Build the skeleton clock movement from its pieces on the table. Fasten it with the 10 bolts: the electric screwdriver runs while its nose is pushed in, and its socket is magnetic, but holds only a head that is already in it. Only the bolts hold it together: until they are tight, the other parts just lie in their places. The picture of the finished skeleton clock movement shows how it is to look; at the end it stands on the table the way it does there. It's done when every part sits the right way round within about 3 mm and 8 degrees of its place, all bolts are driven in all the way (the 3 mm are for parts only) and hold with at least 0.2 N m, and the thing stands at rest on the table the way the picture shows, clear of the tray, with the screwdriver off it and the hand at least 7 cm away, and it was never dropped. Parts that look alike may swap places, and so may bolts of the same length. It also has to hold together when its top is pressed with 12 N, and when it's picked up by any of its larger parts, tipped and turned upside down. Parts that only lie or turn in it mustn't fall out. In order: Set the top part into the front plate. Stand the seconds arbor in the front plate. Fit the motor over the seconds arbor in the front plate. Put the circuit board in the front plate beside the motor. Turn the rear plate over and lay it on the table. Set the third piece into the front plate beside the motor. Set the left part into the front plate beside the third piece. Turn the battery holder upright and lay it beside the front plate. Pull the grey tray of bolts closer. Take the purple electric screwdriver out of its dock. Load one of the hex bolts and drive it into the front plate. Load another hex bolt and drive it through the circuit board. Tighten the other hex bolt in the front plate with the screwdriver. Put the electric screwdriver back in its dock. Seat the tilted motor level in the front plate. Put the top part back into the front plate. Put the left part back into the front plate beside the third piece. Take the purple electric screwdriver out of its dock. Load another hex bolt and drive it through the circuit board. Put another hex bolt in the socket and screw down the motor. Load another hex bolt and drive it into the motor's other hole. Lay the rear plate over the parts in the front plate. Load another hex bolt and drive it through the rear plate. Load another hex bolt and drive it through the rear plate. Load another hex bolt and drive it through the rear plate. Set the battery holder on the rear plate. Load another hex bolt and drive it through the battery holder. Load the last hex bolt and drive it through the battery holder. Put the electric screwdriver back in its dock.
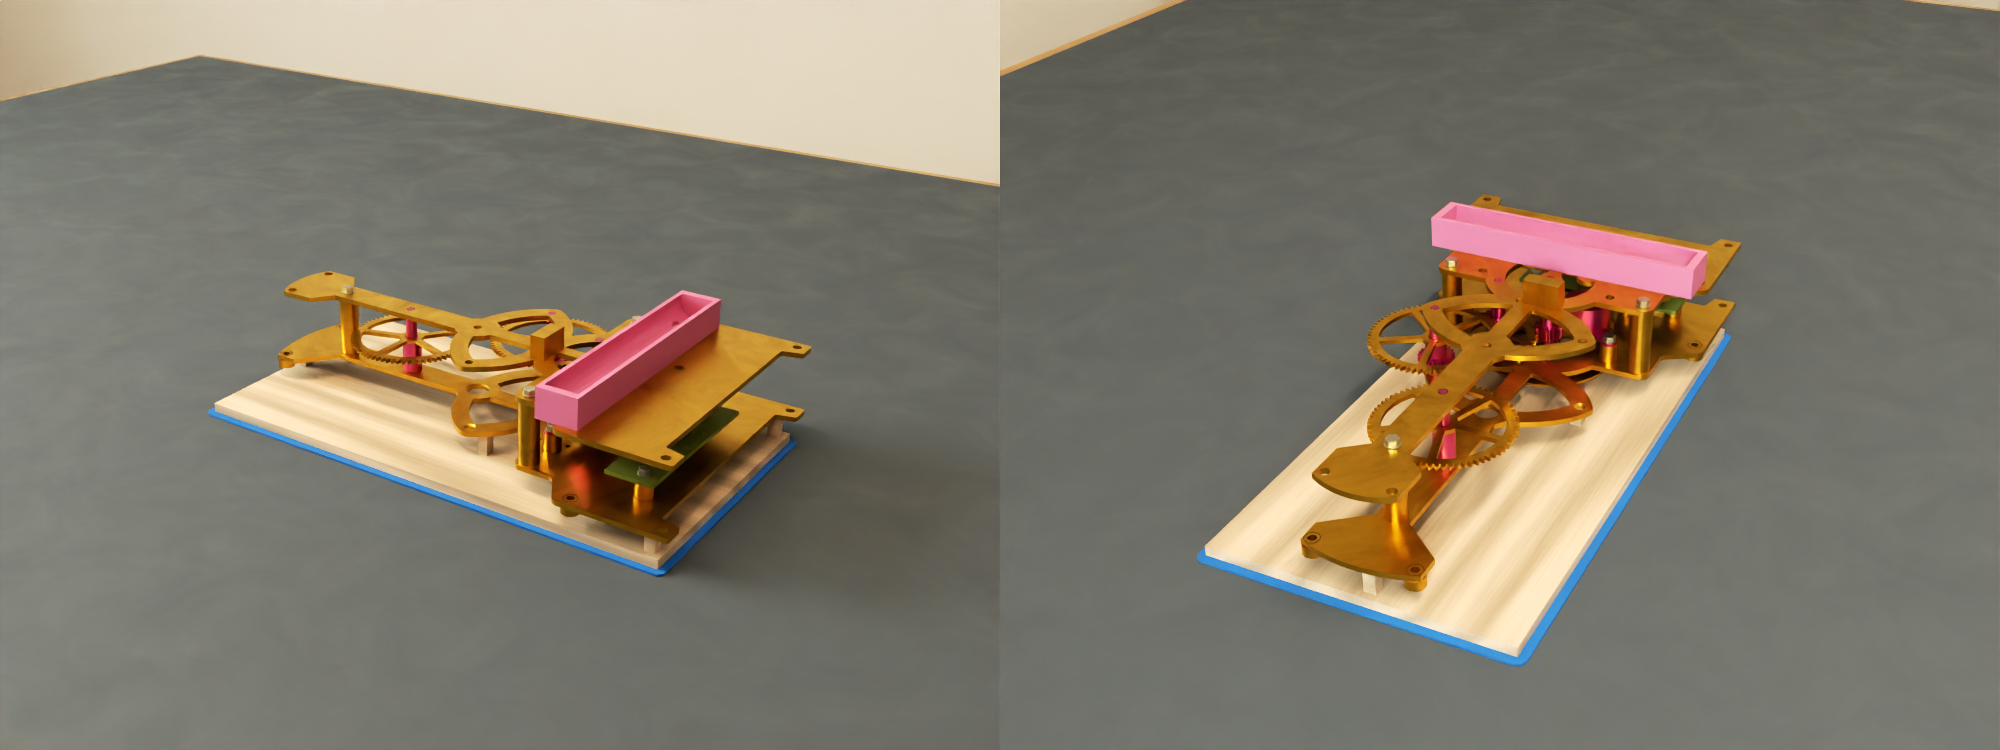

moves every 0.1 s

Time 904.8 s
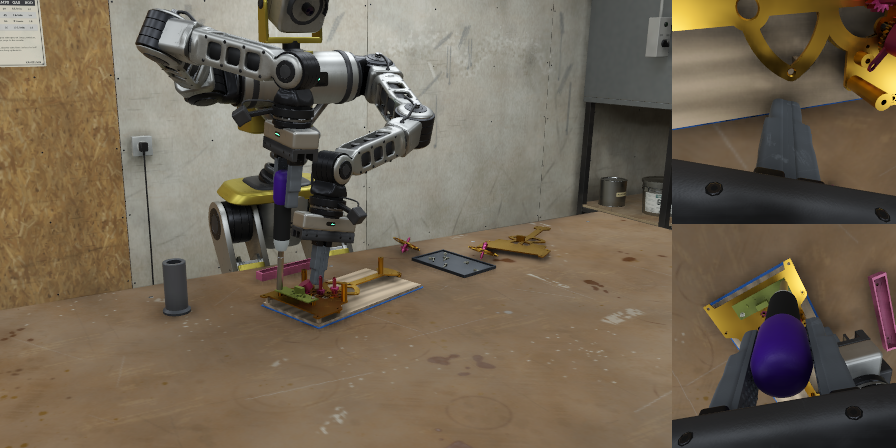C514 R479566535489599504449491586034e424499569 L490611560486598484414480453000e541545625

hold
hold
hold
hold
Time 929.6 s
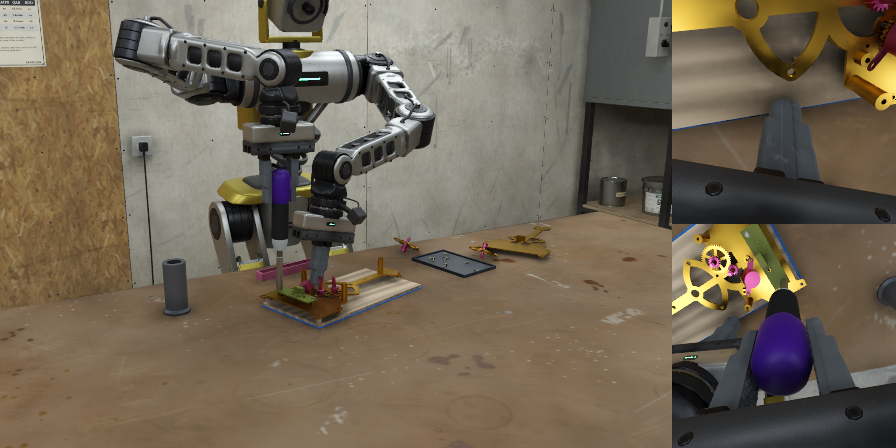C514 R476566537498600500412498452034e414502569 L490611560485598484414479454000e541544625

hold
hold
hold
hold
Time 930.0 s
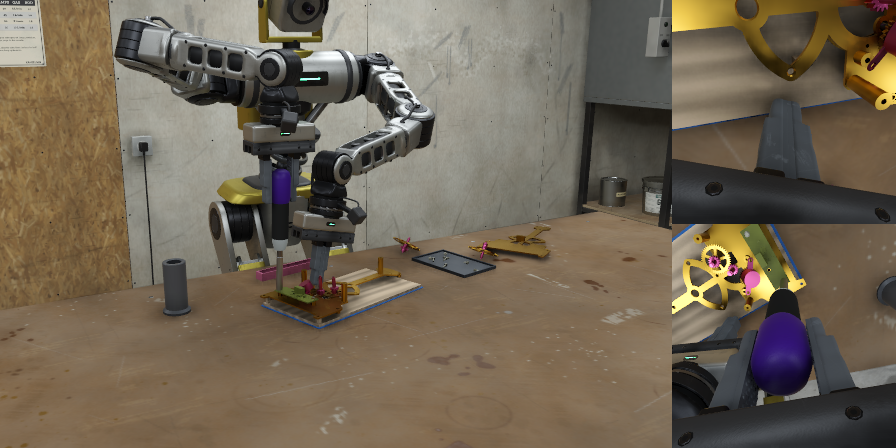C514 R476566537497600500412498452034e414502569 L490611560485598484414479454000e541545625

hold
hold
hold
hold
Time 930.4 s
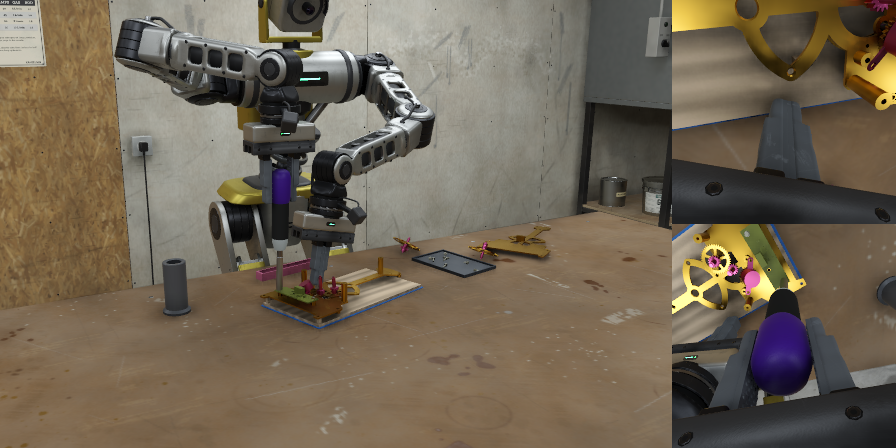C514 R476566537497600500412498452034e414502569 L490611560485598484414479454000e541545625

hold
R501502500500500500515
R500502499501500500511
Re500497501
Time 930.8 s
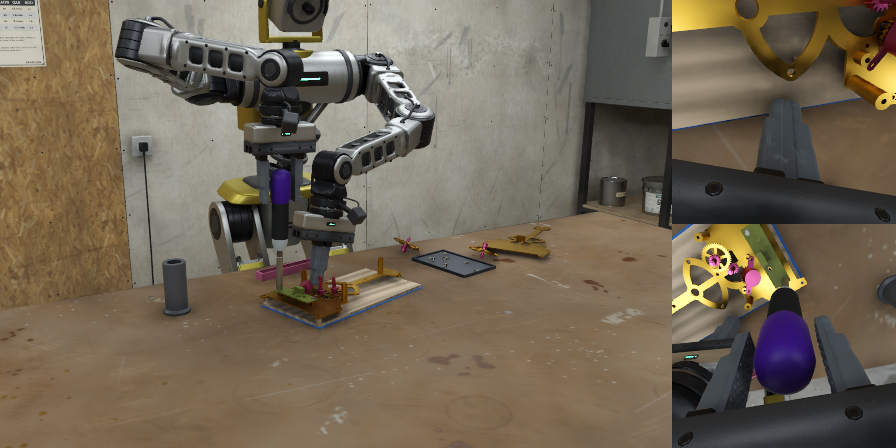C514 R476566537497600500412498452045e414502569 L490611560485598484414479454000e541545625

hold
hold
R501501499
hold
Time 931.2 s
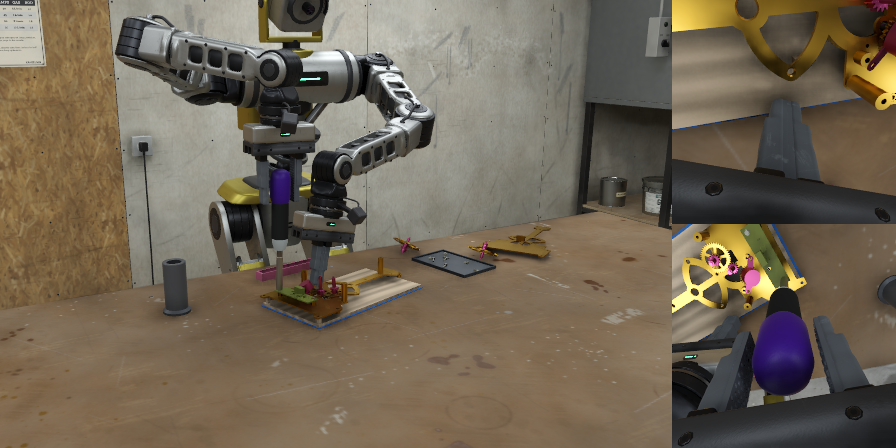C514 R476566537497600501412498452045e414501569 L490611560485598484414479454000e541545625

hold
hold
hold
hold
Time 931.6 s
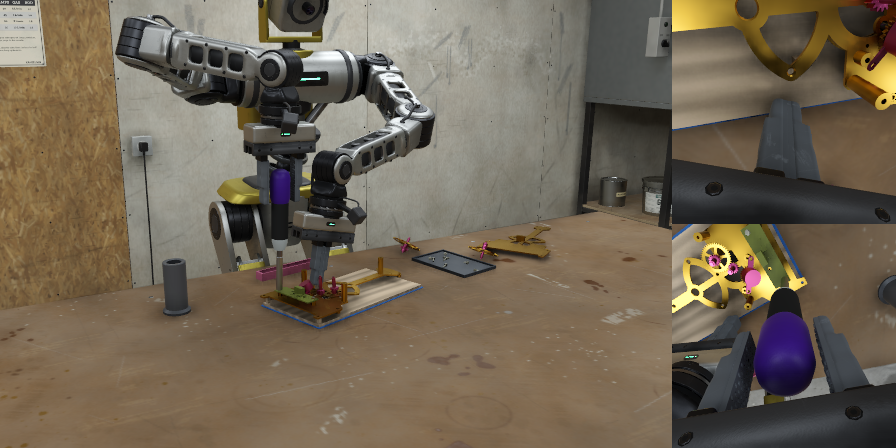C514 R476566537497600501412498452045e414501569 L490611560485598484414479454000e541545625

hold
hold
hold
hold
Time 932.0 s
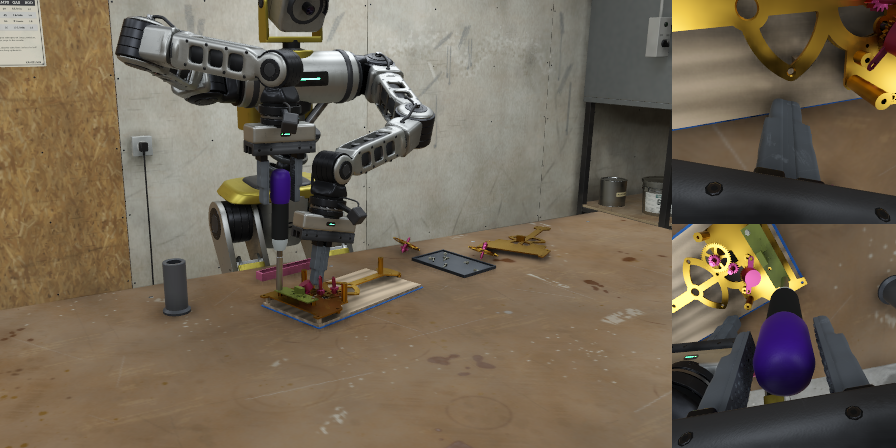C514 R476566537497600501412498452045e414501569 L490611560485598484414479454000e541545625

hold
hold
hold
hold
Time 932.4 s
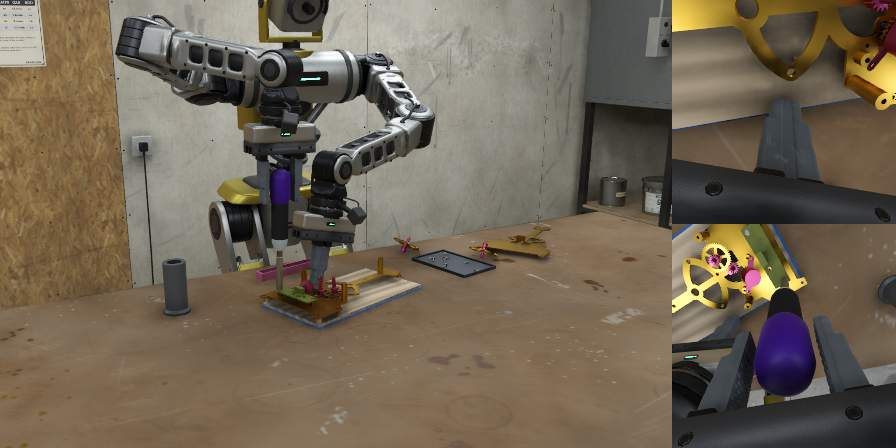C514 R476566537497600501412498452045e414501569 L490611560485598484414479454000e541545625

hold
hold
hold
hold
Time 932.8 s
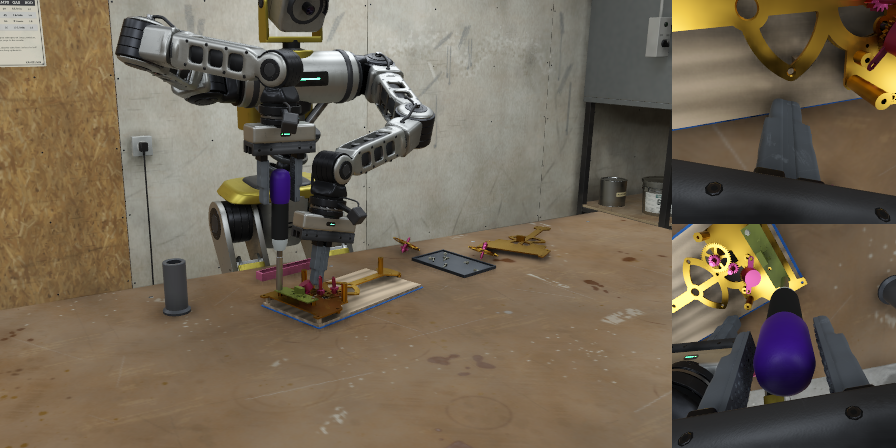C514 R476566537497600501412498452045e414501569 L490611560485598484414479454000e541545625

hold
hold
hold
hold
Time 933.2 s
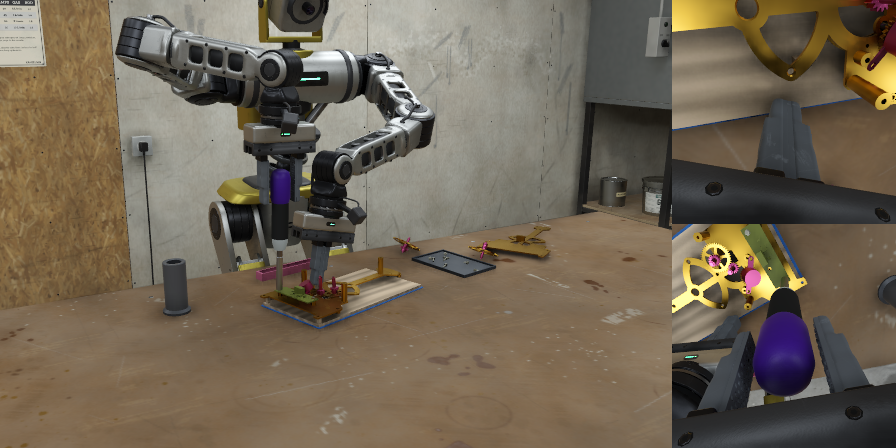C514 R476566537497600501412498452045e414501569 L490611560485598484414479454000e541545625

hold
hold
hold
hold
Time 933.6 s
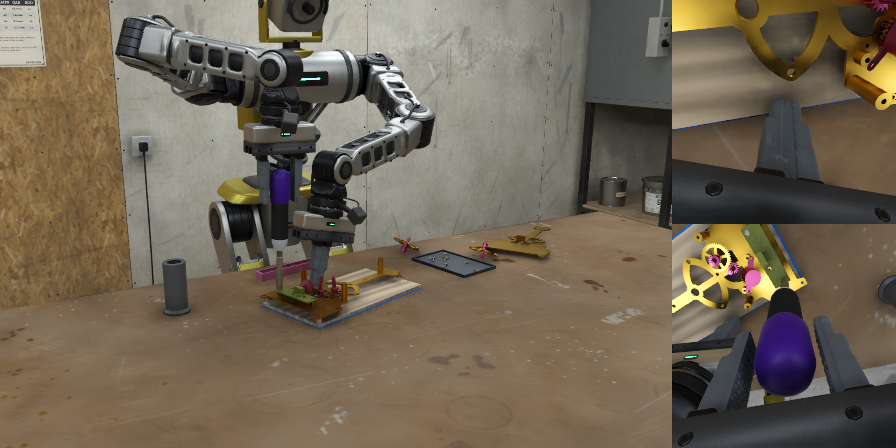C514 R476566537497600501412498452045e414501569 L490611560485598484414479454000e541545625

hold
hold
hold
hold
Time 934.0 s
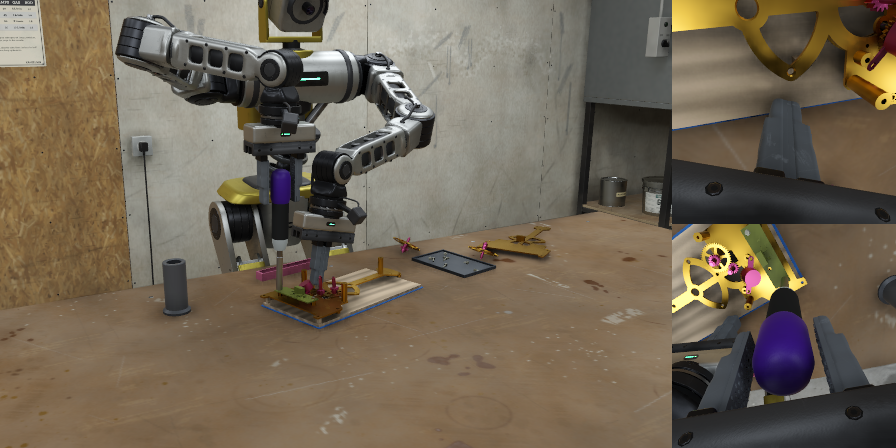C514 R476566537497600501412498452045e414501569 L490611560485598484414479454000e541545625

hold
hold
hold
hold
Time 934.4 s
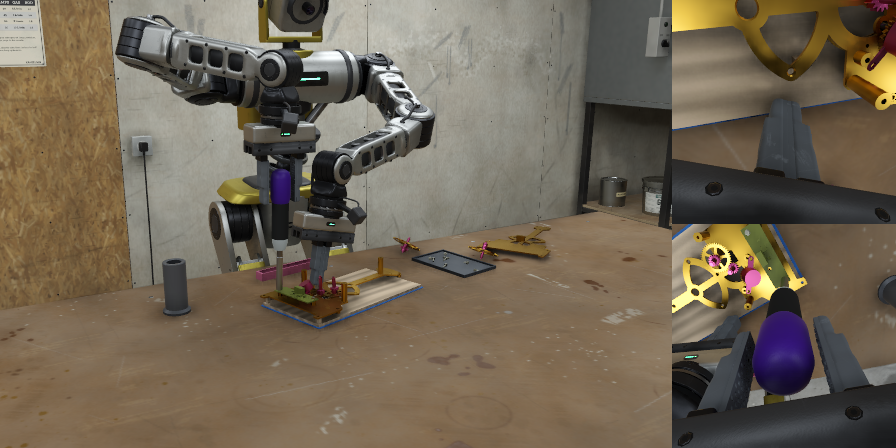C514 R476566537497600501412498452045e414501569 L490611560485598484414479454000e541545625

hold
hold
hold
hold
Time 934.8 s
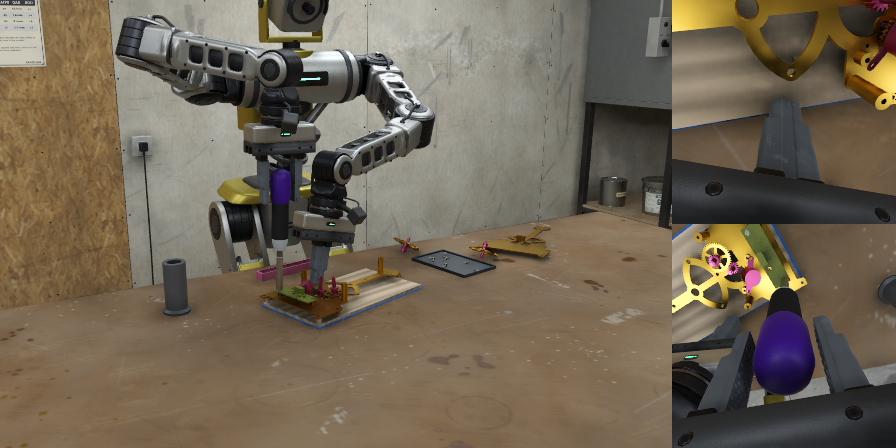C514 R476566537497600501412498452045e414501569 L490611560485598484414479454000e541545625

hold
hold
hold
hold
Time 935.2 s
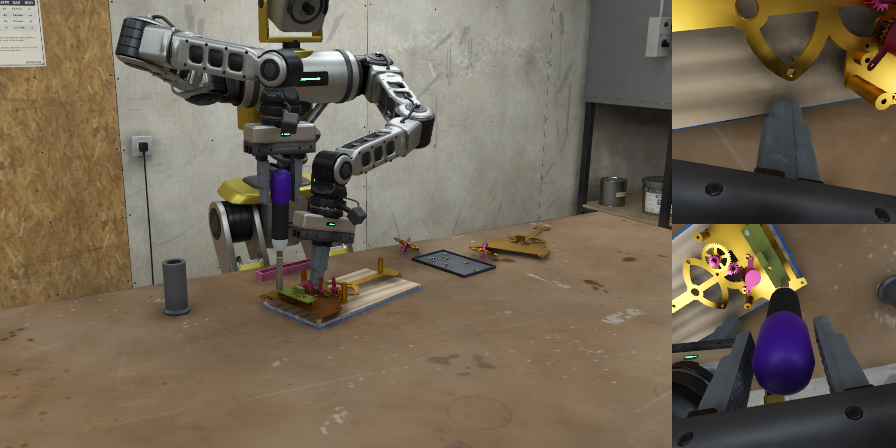C514 R476566537497600501412498452045e414501569 L490611560485598484414479454000e541545625

hold
hold
hold
hold
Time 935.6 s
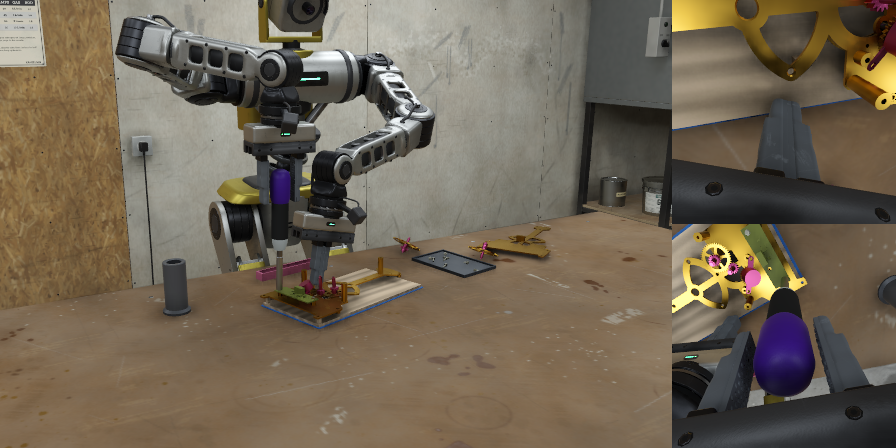C514 R476566537497600501412498452045e414501569 L490611560485598484414479454000e541545625

hold
hold
hold
hold
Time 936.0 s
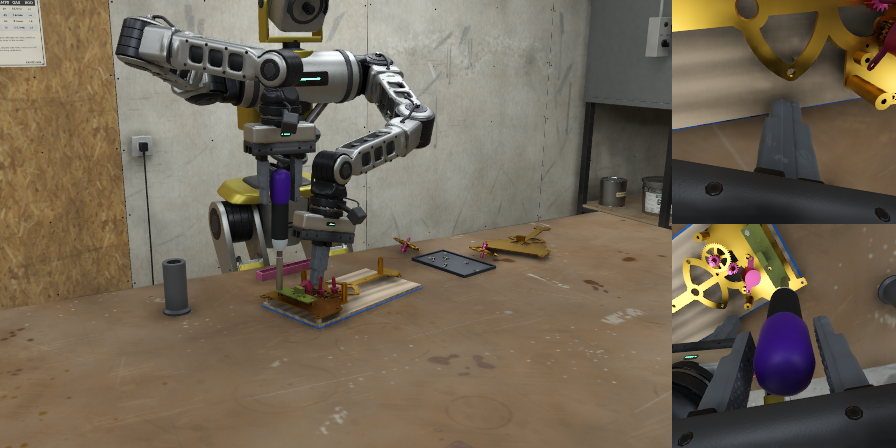C514 R476566537497600501412498452045e414501569 L490611560485598484414479454000e541545625

hold
hold
hold
hold
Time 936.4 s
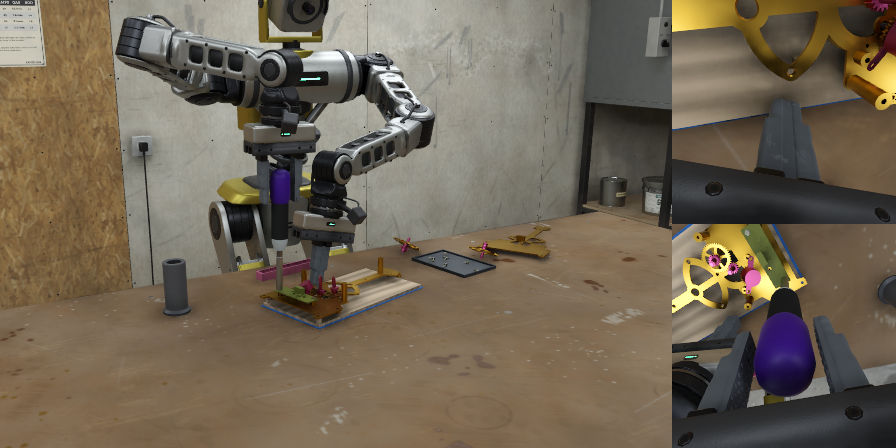C514 R476566537497600501412498452045e414501569 L490611560485598484414479454000e541545625

hold
R500501499500500500515
hold
hold
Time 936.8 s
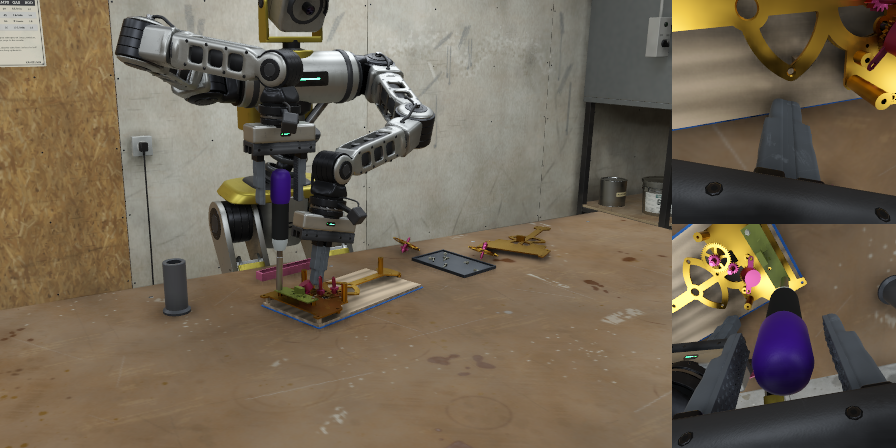C514 R476566537497600500412498452060e414501569 L490611560485598484414479454000e541545625

hold
hold
hold
hold
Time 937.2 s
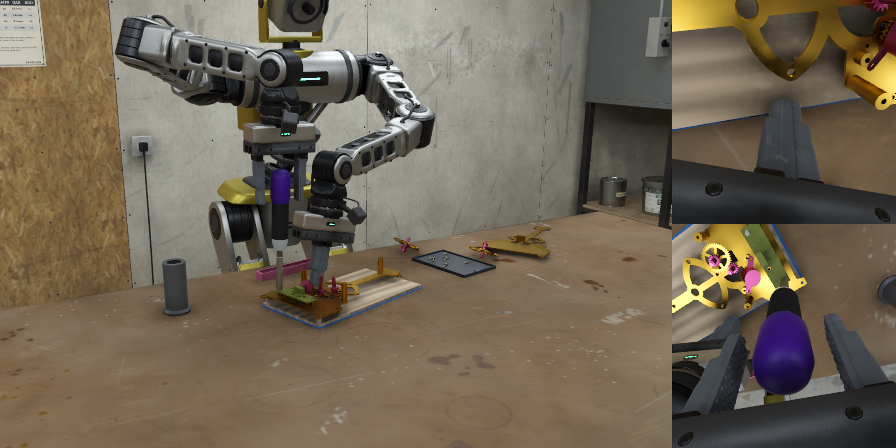C514 R476566537497600500412498452060e414501569 L490611560485598484414479454000e541545625

hold
hold
hold
hold
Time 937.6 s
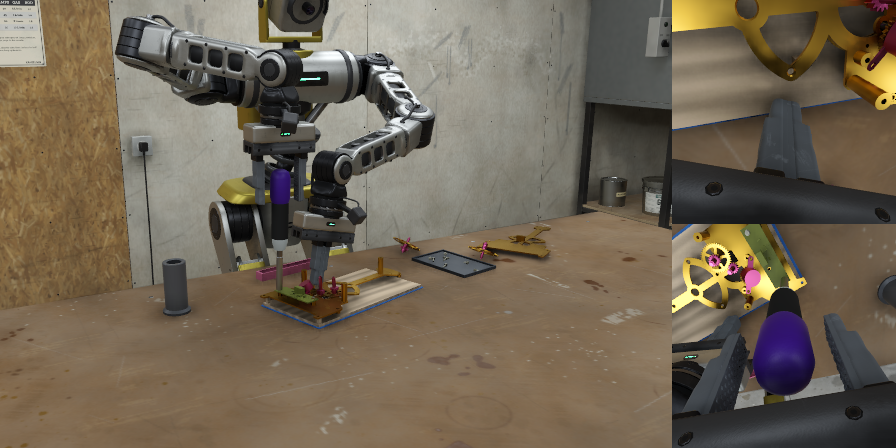C514 R476566537497600500412498452060e414501569 L490611560485598484414479454000e541545625

hold
hold
hold
hold
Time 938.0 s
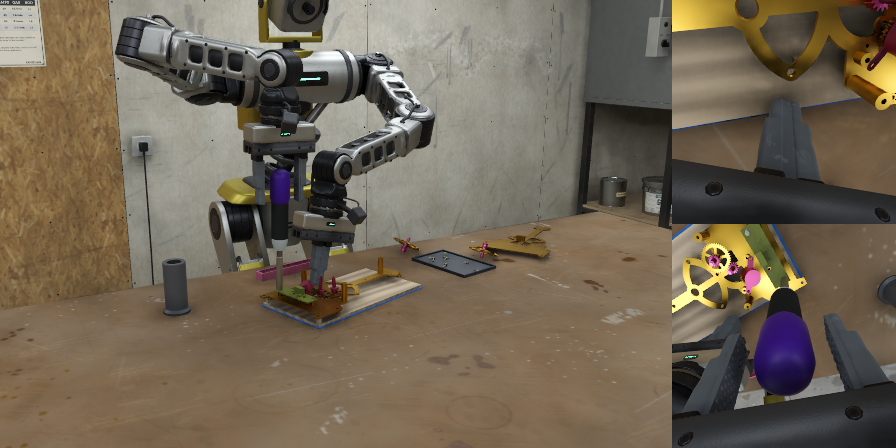C514 R476566537497600500412498452060e414501569 L490611560485598484414479454000e541545625

hold
hold
hold
hold
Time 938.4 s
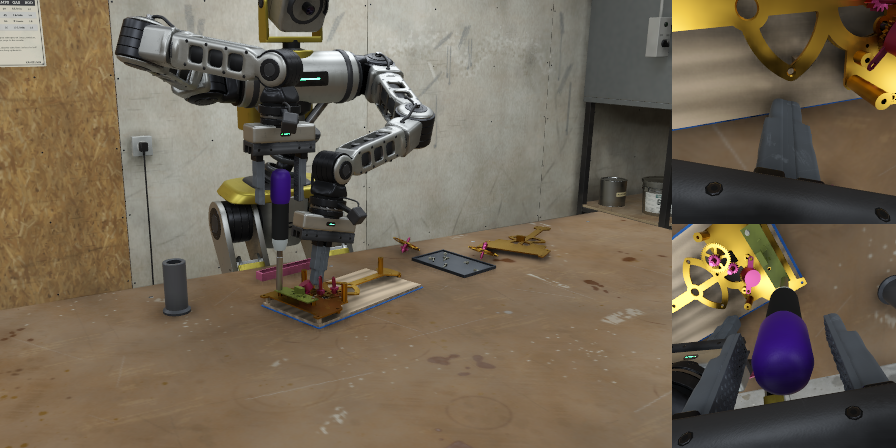C514 R476566537497600500412498452060e414501569 L490611560485598484414479454000e541545625

hold
hold
hold
hold
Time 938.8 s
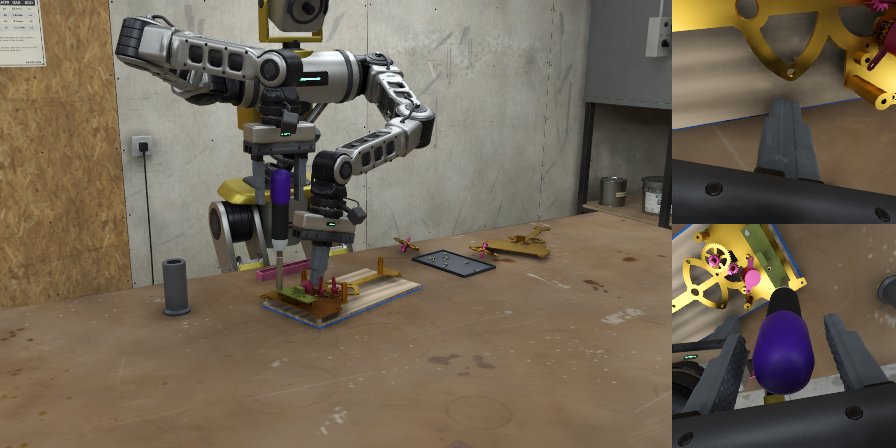C514 R476566537497600500412498452060e414501569 L490611560485598484414479454000e541545625

hold
hold
hold
hold
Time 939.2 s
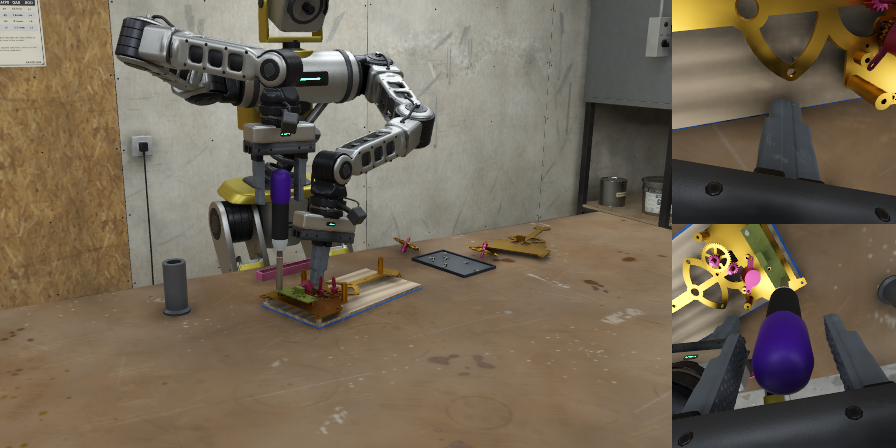C514 R476566537497600500412498452060e414501569 L490611560485598484414479454000e541545625

hold
hold
hold
hold
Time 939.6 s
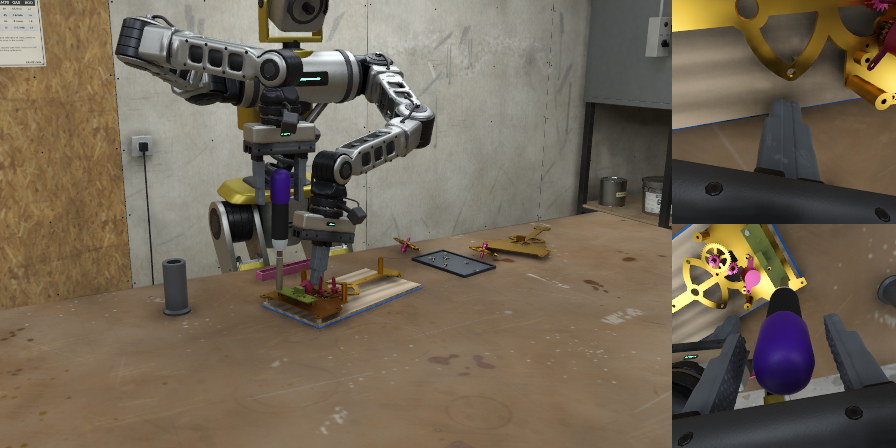C514 R476566537497600500412498452060e414501569 L490611560485598484414479454000e541545625

hold
hold
hold
hold
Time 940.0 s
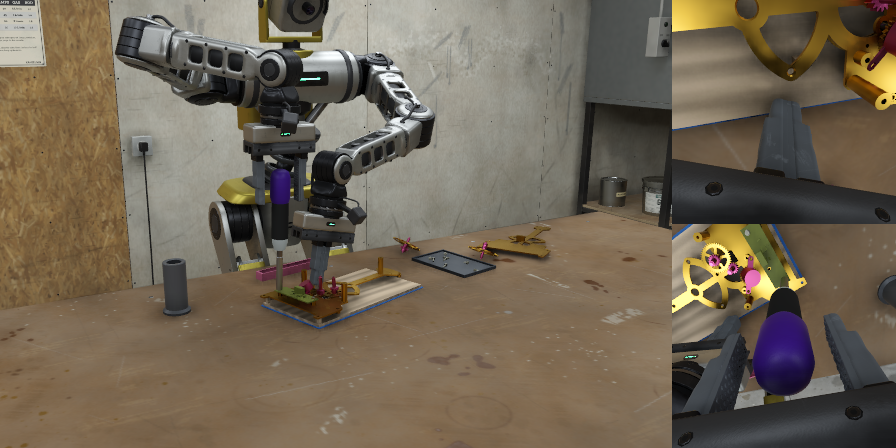C514 R476566537497600500412498452060e414501569 L490611560485598484414479454000e541545625

hold
hold
hold
hold
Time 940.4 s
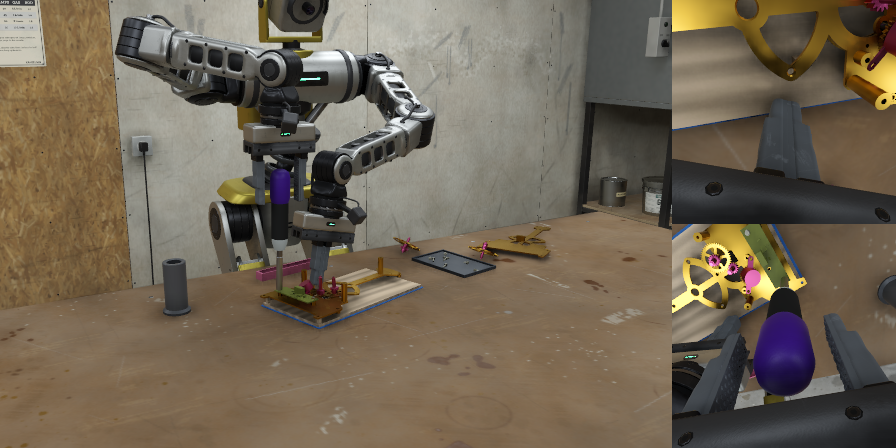C514 R476566537497600500412498452060e414501569 L490611560485598484414479454000e541545625

hold
hold
hold
hold
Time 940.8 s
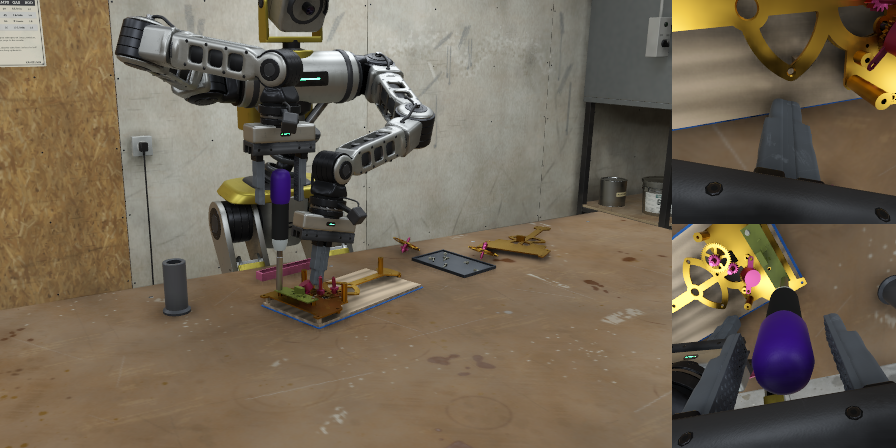C514 R476566537497600500412498452060e414501569 L490611560485598484414479454000e541545625

hold
hold
hold
hold
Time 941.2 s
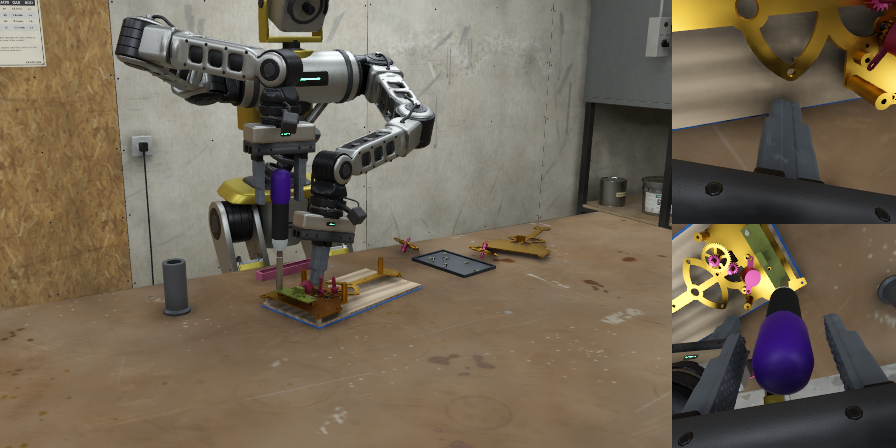C514 R476566537497600500412498452060e414501569 L490611560485598484414479454000e541545625

hold
hold
hold
hold
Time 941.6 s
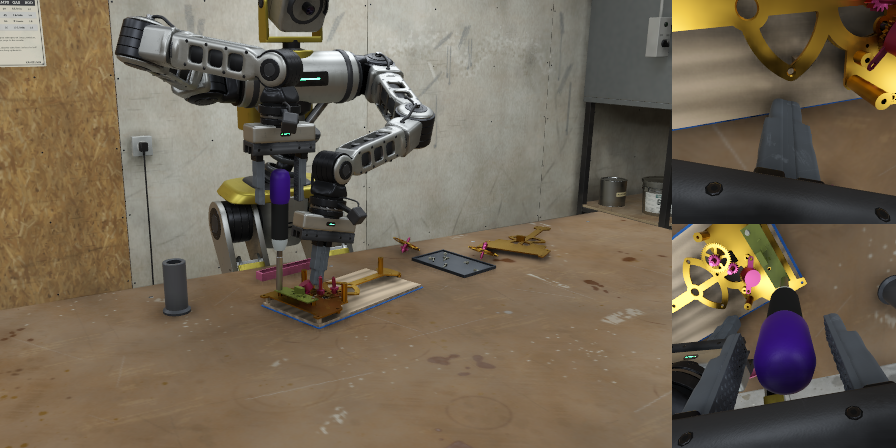C514 R476566537497600500412498452060e414501569 L490611560485598484414479454000e541545625

R500497499
R501483498
R500469499
R494464501500499499500
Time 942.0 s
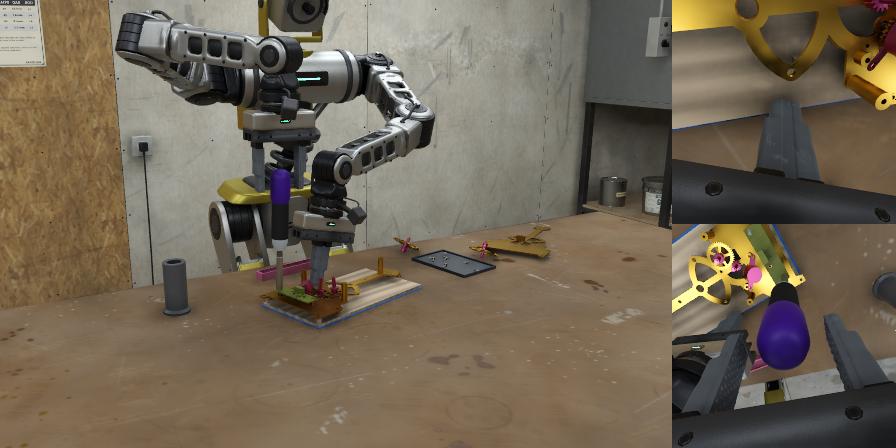C514 R476559537497600500412498452060e414499570 L490611560485598484414479454000e541545625

R485469503499498497500
R471485507498497495500
R461501511498496494500
R459510511498495494500
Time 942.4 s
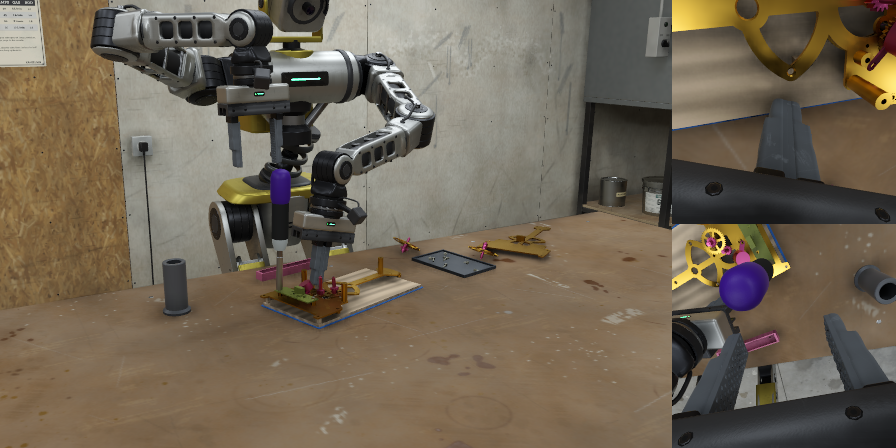C514 R465551540504600497415502448060e398498575 L490611560485598484414479454000e541545625

R461513510498495493480
R466517509496493490500
R473523508493490486500
R487531504489487483500
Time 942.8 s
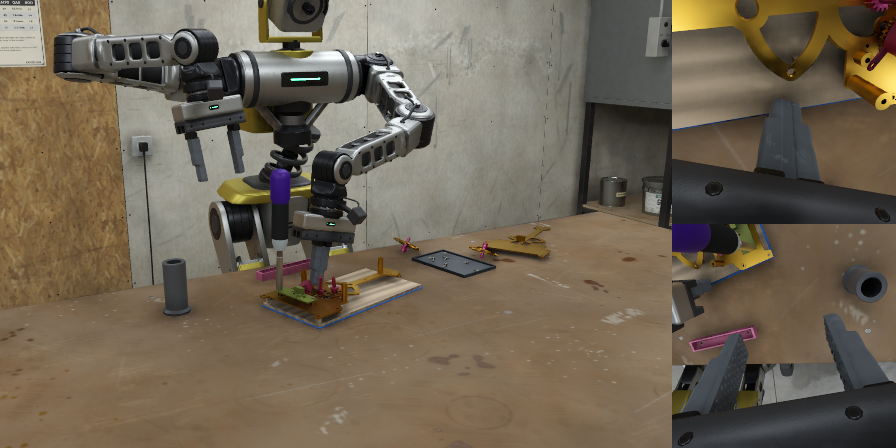C514 R450558545520598491422511438060e376509585 L490611560485598484414479454000e541545625

R500536499487486480500
R507537497486485479500
R510535497485485479500
R516532495484486479500
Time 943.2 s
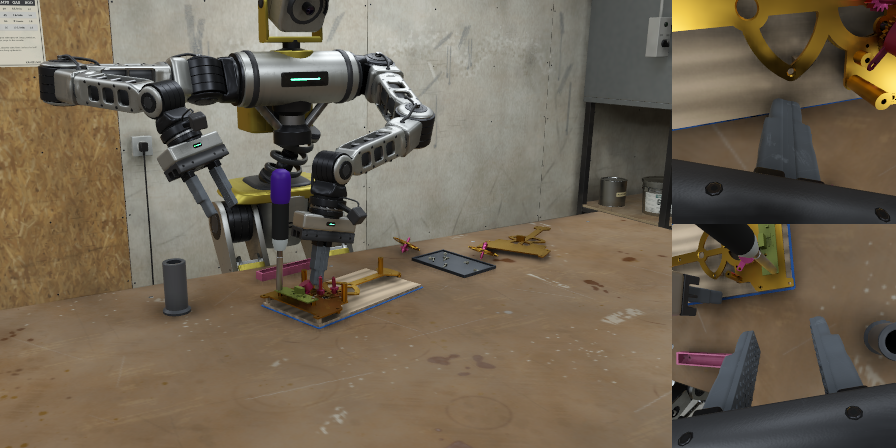C514 R451571545547586481439516422040e365520597 L490611560485598484414479454000e541545625

R520528492483488481500
R518522492486491485500
R516516493489494488500
R515512494490495490500
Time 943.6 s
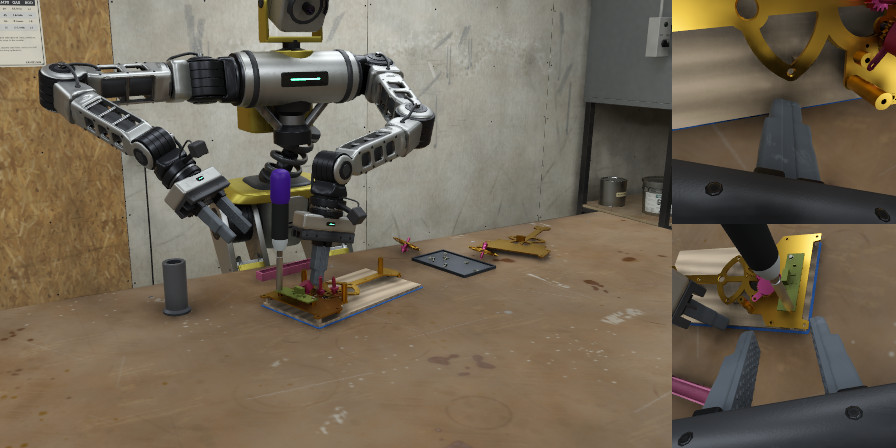C514 R459582542572564473458510410040e365522597 L490611560485598484414479454000e541544625

R514512494491495491500
R515513494491496492500
R516513494492496493500
R516513494493496494500
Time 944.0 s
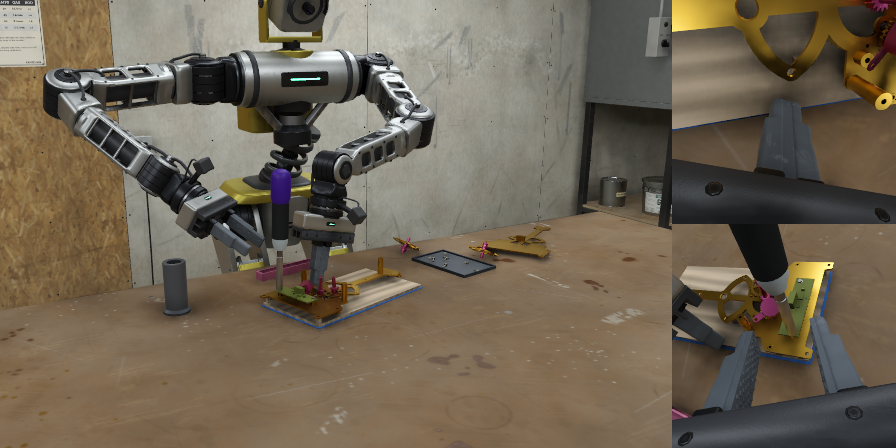C514 R466587540581550471465503406040e369526592 L490611560485598484414479454000e541545625

R516512494495497495500
R515511494
R511507496
hold
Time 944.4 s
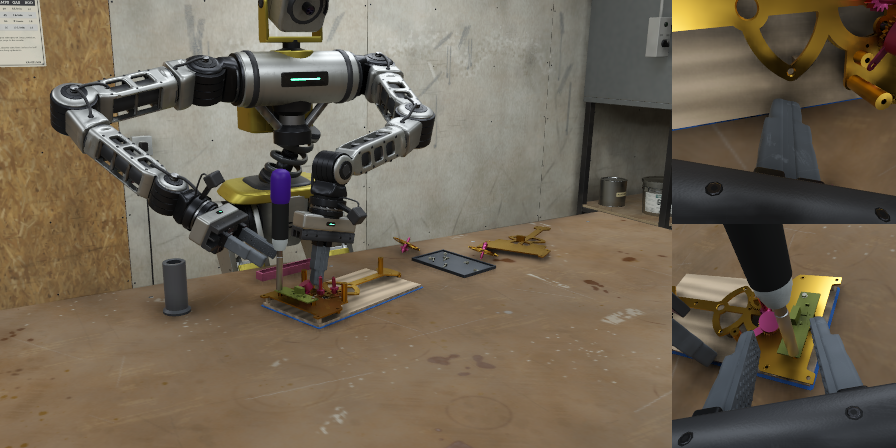C514 R472591538584545471468500405040e373532589 L490611560485598484414479454000e541544625

hold
hold
hold
hold
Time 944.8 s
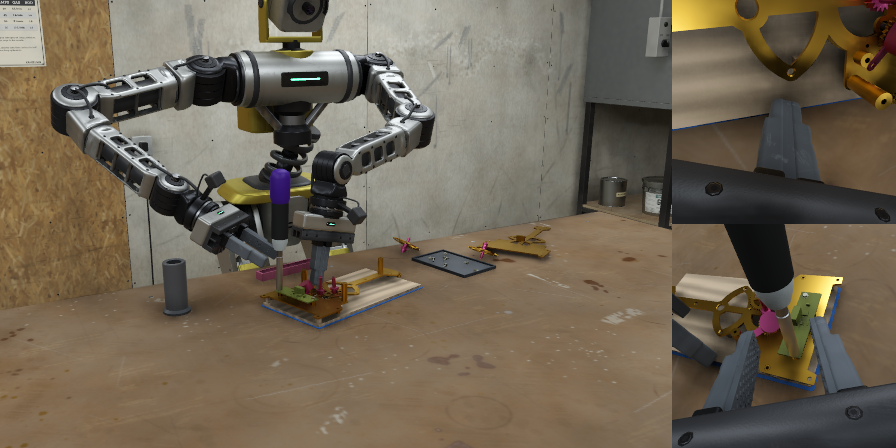C514 R472591538584545471467500405040e373532589 L490611560485598484414479454000e541545625

hold
hold
hold
hold
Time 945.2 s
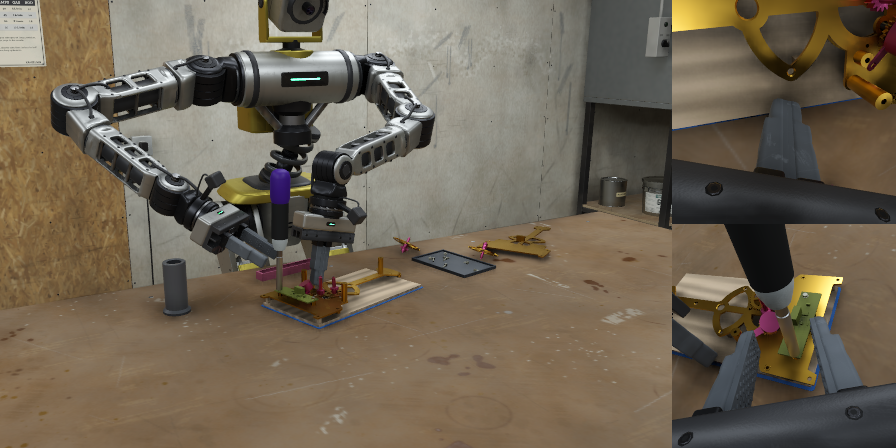C514 R472591538584545471467500405040e373532589 L490611560485598484414479454000e541545625

hold
hold
hold
hold
